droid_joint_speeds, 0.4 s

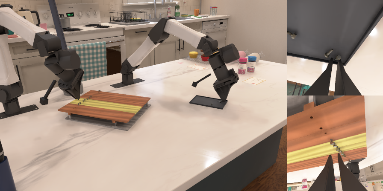R joints 33 -2 120 52 51 -75, 258 -83 836, -22 61 -76, -93 -36 -1, 10. L joints -18 47 65 38 93 5, 578 470 777, 46 20 -87, -40 92 0, 9. Camera 1176 -420 1209, -75 55 -37, 60 80 -3

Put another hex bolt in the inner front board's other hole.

[0.00, 0.00, 0.00, 0.00, 0.00, 0.00, 0.87, 0.00, 0.01, -0.01, 0.01, 0.00, 0.00, 1.00]
